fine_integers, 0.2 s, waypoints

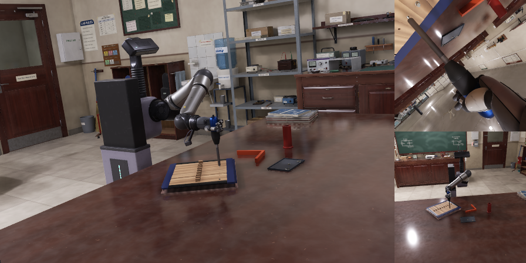R -191 -647 191, -59 -80 -5, 81 -59 0, 0, tips 12 50 97, 18 40 99, 4 30 99, -9 39 96. Base. Camera -1496 -1586 526, 76 61 -20, 60 -79 -11
-19079,-64664,19134,17045,8663,-16287,0,1197,4951,9700,1757,3989,9911,431,3035,9946,-889,3921,9557,0,0,0

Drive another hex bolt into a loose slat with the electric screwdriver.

-19079,-64664,18734,17081,8692,-16258,0,2185,6319,9018,1679,3988,10022,431,2730,9793,-884,3804,9609,-9,5,-11
